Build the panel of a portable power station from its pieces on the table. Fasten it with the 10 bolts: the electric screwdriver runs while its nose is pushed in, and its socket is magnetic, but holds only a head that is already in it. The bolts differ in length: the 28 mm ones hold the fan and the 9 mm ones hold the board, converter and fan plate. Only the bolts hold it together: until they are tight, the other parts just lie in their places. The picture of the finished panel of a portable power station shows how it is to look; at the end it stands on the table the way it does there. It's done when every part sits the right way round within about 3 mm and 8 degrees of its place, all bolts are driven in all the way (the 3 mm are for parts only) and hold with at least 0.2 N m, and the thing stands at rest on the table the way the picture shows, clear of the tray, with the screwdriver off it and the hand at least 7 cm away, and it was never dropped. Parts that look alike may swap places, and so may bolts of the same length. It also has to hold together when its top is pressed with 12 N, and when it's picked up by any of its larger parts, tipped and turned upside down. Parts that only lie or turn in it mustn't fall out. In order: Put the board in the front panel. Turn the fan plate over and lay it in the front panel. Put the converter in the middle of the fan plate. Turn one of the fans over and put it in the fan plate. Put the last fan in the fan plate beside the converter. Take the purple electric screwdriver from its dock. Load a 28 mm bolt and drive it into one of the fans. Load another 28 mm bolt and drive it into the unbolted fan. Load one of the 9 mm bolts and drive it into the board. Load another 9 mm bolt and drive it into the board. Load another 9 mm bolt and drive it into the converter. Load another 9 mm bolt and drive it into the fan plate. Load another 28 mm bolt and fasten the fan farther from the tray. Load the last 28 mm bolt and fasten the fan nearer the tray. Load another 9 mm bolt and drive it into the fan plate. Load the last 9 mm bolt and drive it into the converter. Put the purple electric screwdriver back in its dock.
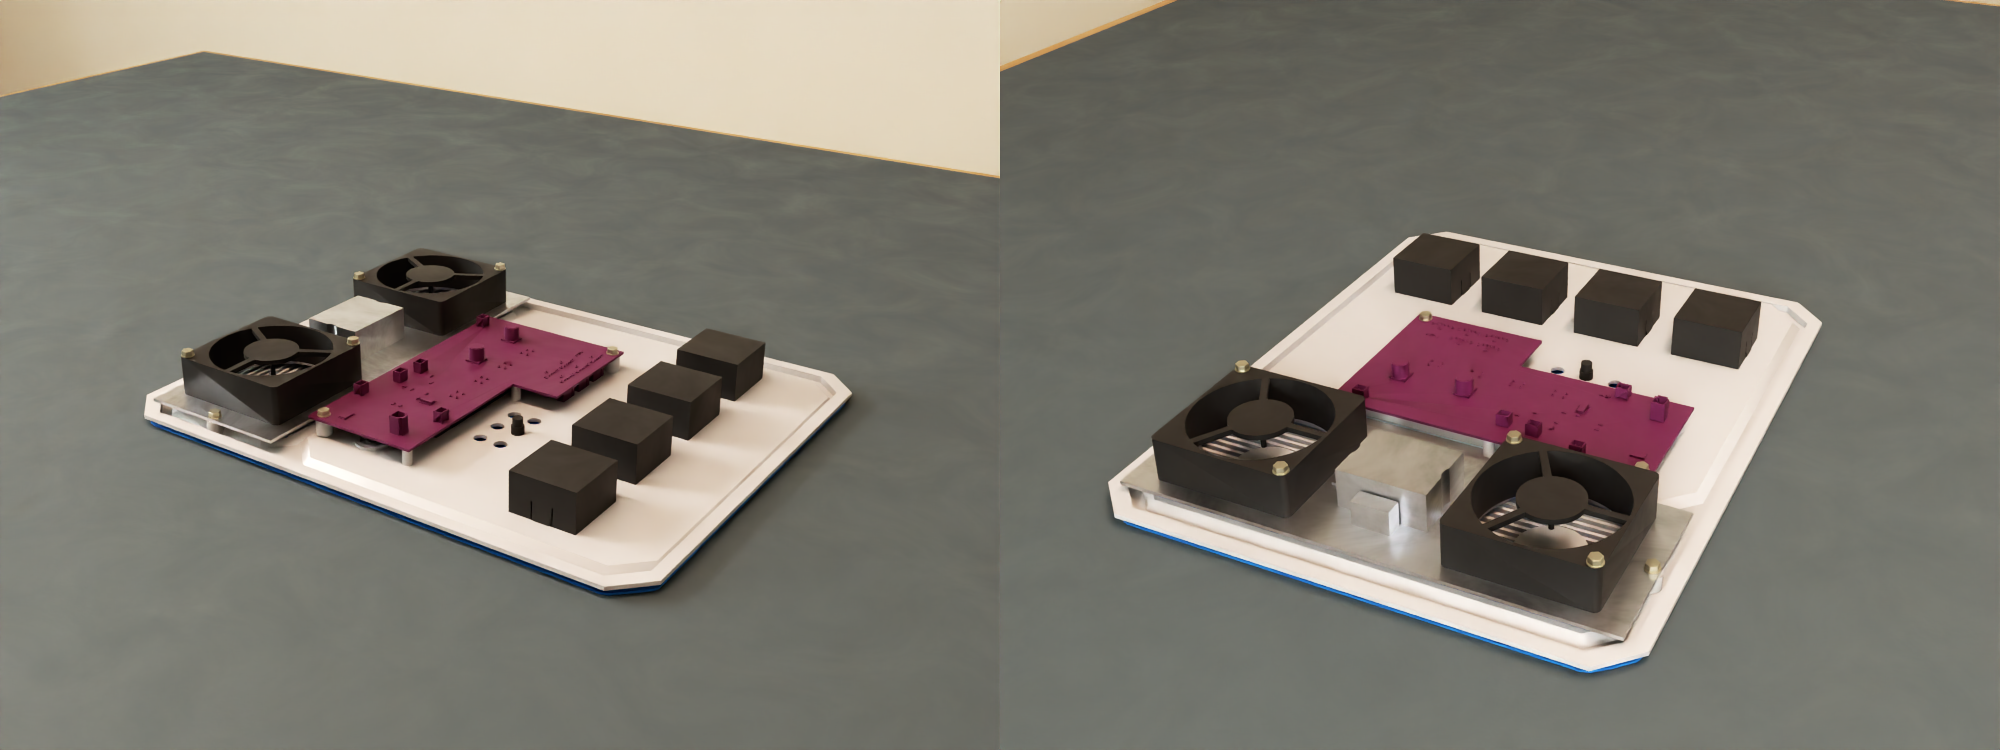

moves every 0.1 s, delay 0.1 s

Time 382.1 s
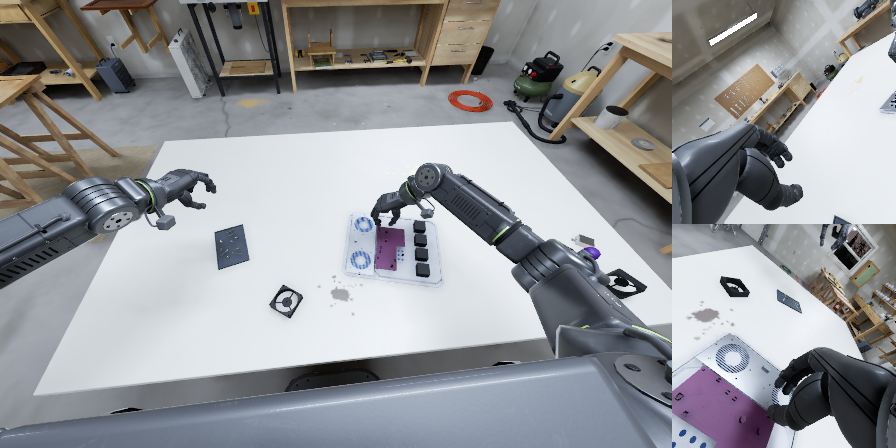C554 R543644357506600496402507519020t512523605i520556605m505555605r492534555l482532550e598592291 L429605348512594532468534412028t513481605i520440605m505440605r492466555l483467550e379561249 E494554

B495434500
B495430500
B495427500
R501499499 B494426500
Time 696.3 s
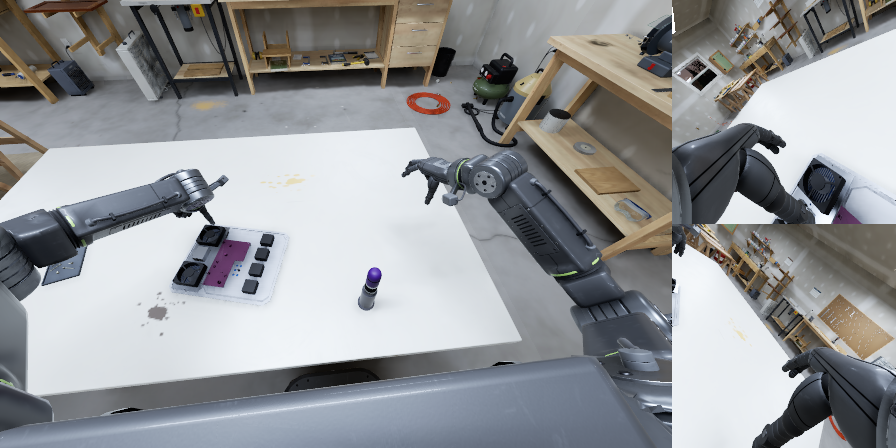C554 R552611358486597522450474583080t512493604i520585605m505585605r492533556l482533550e608595268 L403635354497600505586505449079t512507604i520415605m505415605r492466555l482467550e390566277 E494554

L513484492504525502500
L513484492504525501500
L513484492504526501500
L513484492504526501500
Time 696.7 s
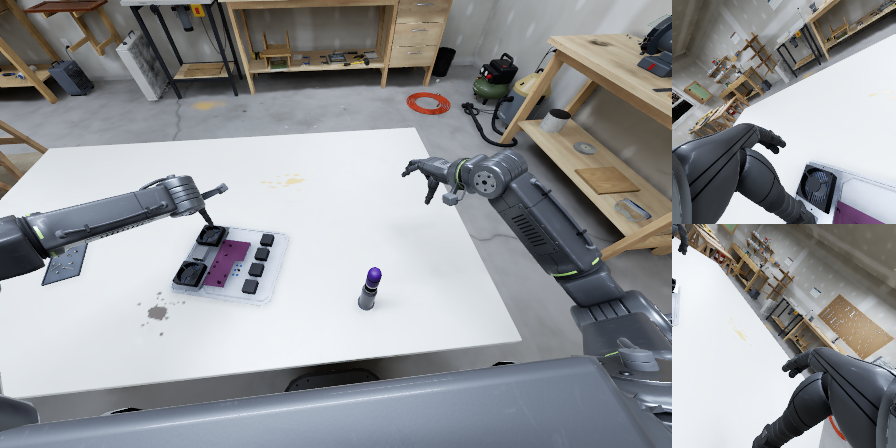C554 R552611358486597522450474583080t512493604i520585605m505585605r492533556l482533550e608595268 L407630352497599510569509428079t512507604i520415605m505415605r492466555l482467550e385562271 E494554

L513483492504526502500
L513483492504525502500
L513484493504525502500e490490483
L513484492504526502500
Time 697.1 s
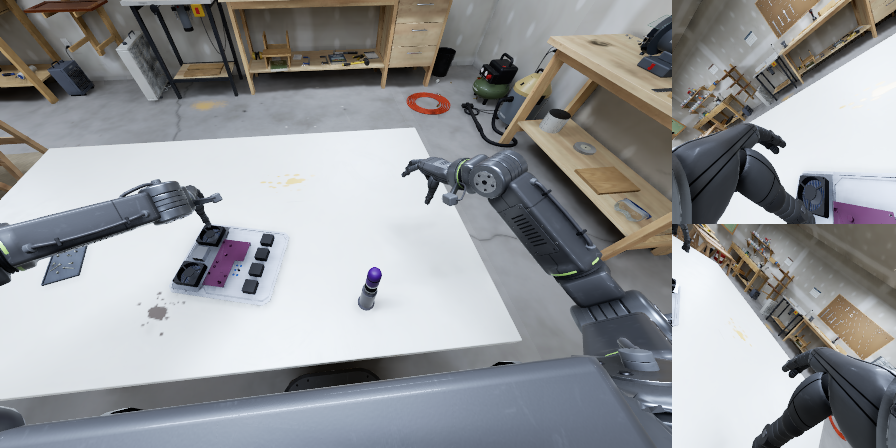C554 R552611358486597522450474583080t512493604i520585605m505585605r492533556l482533550e608595268 L411625350498599514547514413079t512507604i520415605m505415605r492466555l482467550e380560265 E494554

L512484492504526501500
L512484492504526502500
L512483492504526501500
L512484492504526502500
